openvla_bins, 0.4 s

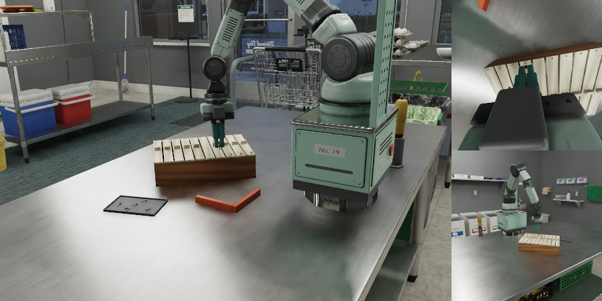R -21 -22 1337, 5 98 17, -99 8 -14, 6. Camera 513, -3 -95 -31

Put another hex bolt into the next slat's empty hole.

129 137 132 126 128 127 0
